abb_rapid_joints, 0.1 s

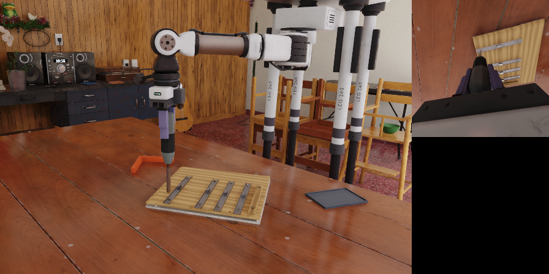R joints -27 94 90 62 -94 -92 32, 889 -47 215, 0 1 -100, -92 -39 0, 34. Torso joints 677. Base. Camera 1497 557 439, -76 -60 -27, -62 78 2
MoveAbsJ [-26.8,94.4,90.4,62.2,-93.7,-92.3,31.6], vmax, fine, tool0;
g_MoveTo 33.6;
Set_torso [676.7];
Set_base [0.0,0.0,0.0];

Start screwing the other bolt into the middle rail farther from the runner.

MoveAbsJ [-27.6,94.9,90.6,63.2,-94.2,-92.2,31.5], vmax, fine, tool0;
g_MoveTo 0.0;
Set_torso [675.2];
Set_base [0.1,0.0,0.0];
